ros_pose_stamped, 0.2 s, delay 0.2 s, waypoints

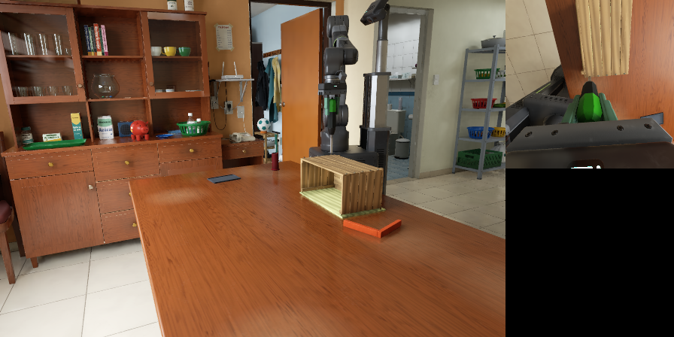R 175 299 1104, -1 0 -100, 97 25 -1, 33. Base. Camera 626 1699 1210, -7 -97 -23, -100 8 -3
pose: {position: {x: 0.1753, y: 0.2991, z: 1.1043}, orientation: {x: -0.611, y: -0.792, z: 0.002, w: 0.003}}
gripper: {position: 0.0329}
base: {forward: 0.0000, left: 0.0000, turn_left: 0.000}

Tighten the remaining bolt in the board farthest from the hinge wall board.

pose: {position: {x: 0.1755, y: 0.2995, z: 1.0981}, orientation: {x: -0.611, y: -0.792, z: 0.002, w: 0.003}}
gripper: {position: 0.0000}
base: {forward: -0.0001, left: 0.0001, turn_left: 0.000}
